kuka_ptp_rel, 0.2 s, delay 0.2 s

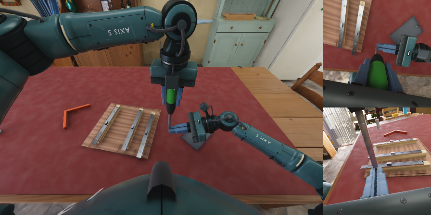R joints 29 45 -49 105 -61 48 -75, 400 -41 112, 1 96 -27, 100 0 1, 2. L joints 103 10 -86 94 -77 96 76, 399 -30 269, 1 0 -100, -15 -99 0, 30. Torso joints 356. Base. Head 0 45. Camera 111 0 527, 71 0 -71, 0 -100 0

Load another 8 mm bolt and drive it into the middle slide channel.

R: GRIP(0.0)
L: PTP_REL {A1 -0.38, A2 -0.02, A3 0.33, A4 0.07, A5 -0.36, A6 0.27, A7 -5.47}
L: GRIP(0.2)
